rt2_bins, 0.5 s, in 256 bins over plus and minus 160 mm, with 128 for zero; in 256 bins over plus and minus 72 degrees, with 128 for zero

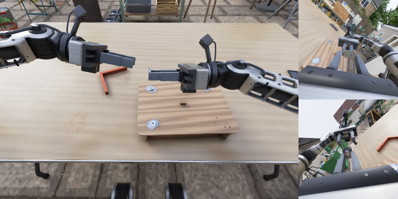R 382 -11 201, 0 100 0, 87 0 -50, 18. L 399 50 230, -10 -98 -18, -87 0 50, 42. Base. Head 0 52. Camera 115 0 438, 62 0 -79, 0 -100 0

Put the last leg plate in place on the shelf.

0 117 82 112 95 129 128 254 109 188 129 173 112 118 161 128 128 128 128 128
